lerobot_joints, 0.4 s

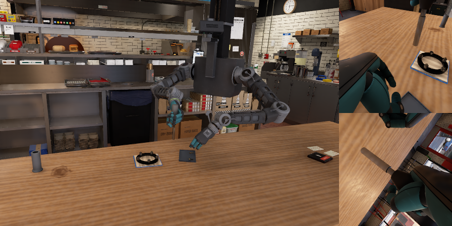R joints 68 8 -71 73 31 -40 -62, 720 109 251, 96 -3 -26, -8 92 -38, 0, tips 37 65 102, 20 36 71, 5 37 70, -9 33 65. L joints 35 53 -50 105 53 -44 63, 566 170 94, 0 -59 -81, -99 -10 8, 4, tips 18 -33 107, 18 -61 108, 6 -43 74, -10 -40 66. Torso joints 324. Base. Camera 1647 820 623, -77 -58 -27, -61 79 3
{"right_j1.pos": 67.5, "right_j2.pos": 8.1, "right_j3.pos": -70.7, "right_j4.pos": 73.3, "right_j5.pos": 31.1, "right_j6.pos": -40.5, "right_j7.pos": -62.3, "right_grip.pos": 0, "right_thumb_x.pos": 37.2, "right_thumb_y.pos": 64.8, "right_thumb_z.pos": 102.1, "right_index_x.pos": 19.6, "right_index_y.pos": 35.9, "right_index_z.pos": 70.8, "right_middle_x.pos": 5.4, "right_middle_y.pos": 37.1, "right_middle_z.pos": 69.8, "right_ring_x.pos": -9.4, "right_ring_y.pos": 33.4, "right_ring_z.pos": 65.4, "left_j1.pos": 34.6, "left_j2.pos": 53.1, "left_j3.pos": -50.3, "left_j4.pos": 104.7, "left_j5.pos": 52.7, "left_j6.pos": -43.6, "left_j7.pos": 62.6, "left_grip.pos": 5, "left_thumb_x.pos": 17.6, "left_thumb_y.pos": -32.7, "left_thumb_z.pos": 106.6, "left_index_x.pos": 18.3, "left_index_y.pos": -60.9, "left_index_z.pos": 107.8, "left_middle_x.pos": 6.1, "left_middle_y.pos": -43.3, "left_middle_z.pos": 74.0, "left_ring_x.pos": -9.7, "left_ring_y.pos": -40.2, "left_ring_z.pos": 65.8, "t1.pos": 324.2, "forward.pos": 0.0, "left.pos": 0.0, "turn_left.pos": 0.0}

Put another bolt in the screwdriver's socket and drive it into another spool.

{"right_j1.pos": 67.7, "right_j2.pos": 8.0, "right_j3.pos": -70.7, "right_j4.pos": 73.2, "right_j5.pos": 31.6, "right_j6.pos": -40.7, "right_j7.pos": -62.4, "right_grip.pos": 0, "right_thumb_x.pos": 34.0, "right_thumb_y.pos": 74.1, "right_thumb_z.pos": 96.5, "right_index_x.pos": 21.6, "right_index_y.pos": 44.9, "right_index_z.pos": 54.8, "right_middle_x.pos": 7.0, "right_middle_y.pos": 43.1, "right_middle_z.pos": 49.8, "right_ring_x.pos": -9.5, "right_ring_y.pos": 41.5, "right_ring_z.pos": 45.6, "left_j1.pos": 31.7, "left_j2.pos": 49.1, "left_j3.pos": -49.8, "left_j4.pos": 115.1, "left_j5.pos": 28.7, "left_j6.pos": -63.6, "left_j7.pos": 88.1, "left_grip.pos": 4, "left_thumb_x.pos": 17.7, "left_thumb_y.pos": -32.6, "left_thumb_z.pos": 106.6, "left_index_x.pos": 18.1, "left_index_y.pos": -60.5, "left_index_z.pos": 107.5, "left_middle_x.pos": 5.8, "left_middle_y.pos": -43.2, "left_middle_z.pos": 74.4, "left_ring_x.pos": -9.7, "left_ring_y.pos": -40.3, "left_ring_z.pos": 65.8, "t1.pos": 324.3, "forward.pos": 0.0, "left.pos": 0.0, "turn_left.pos": 0.0}
